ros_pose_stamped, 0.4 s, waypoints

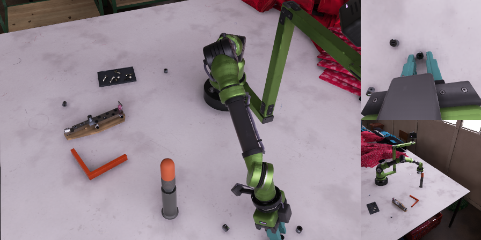R 129 564 23, -24 29 -93, 76 65 0, 24. Camera 510 875 858, -25 -67 -70, -93 35 -1
pose: {position: {x: 0.1294, y: 0.5637, z: 0.0227}, orientation: {x: -0.413, y: -0.890, z: -0.081, w: 0.173}}
gripper: {position: 0.0242}

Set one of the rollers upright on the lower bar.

pose: {position: {x: 0.1287, y: 0.5625, z: 0.0173}, orientation: {x: -0.413, y: -0.890, z: -0.081, w: 0.173}}
gripper: {position: 0.0212}
